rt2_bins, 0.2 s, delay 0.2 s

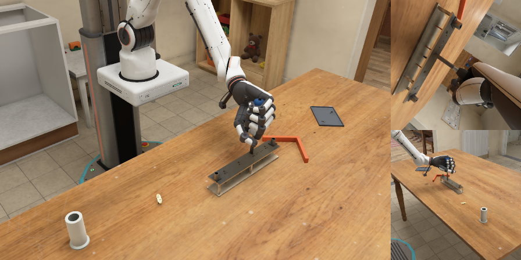R 745 -119 165, 43 -89 -18, 87 45 -17, 0, tips 49 91 146, 29 59 91, 8 55 93, -14 50 86, -31 49 81. Base. Camera 1228 -779 717, -60 58 -55, 69 73 1

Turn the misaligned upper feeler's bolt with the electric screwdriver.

0 130 130 128 128 128 132 255 128 128 128 128 128 128 128 128 128 128 128 128 128 128 128 128 128 128
